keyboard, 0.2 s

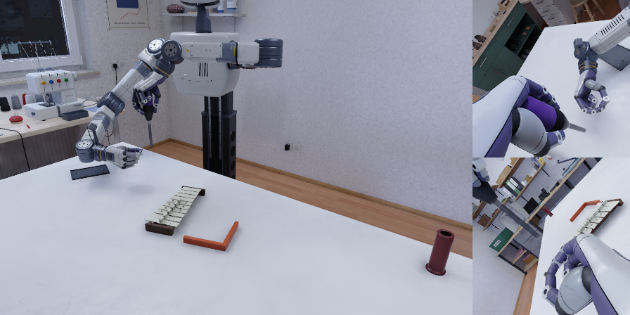R -356 482 1225, 88 9 47, 47 0 -88, 0, tips 18 39 106, 19 51 108, 7 45 63, -10 43 56, -22 42 51. L -312 302 1175, 1 100 0, 95 -1 32, 27, tips 15 -23 124, 24 -65 125, 6 -65 125, -10 -44 56, -22 -42 51. Base. Camera 617, 0 38 93, 100 -1 0

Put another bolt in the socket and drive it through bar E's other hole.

R> d8 r2 s6 i2 e7 l3 L> a3 r3 w9 e2 x15
